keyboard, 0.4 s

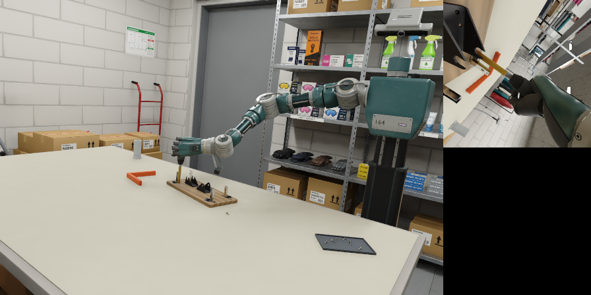R -174 274 1395, -67 11 73, -73 8 -68, 0, tips 35 64 102, 20 38 67, 6 37 66, -9 35 60, -22 33 57. Base. Camera 420, 2 18 98, 100 -9 0

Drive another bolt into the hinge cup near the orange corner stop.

> d6 r10 s14 i6 j2
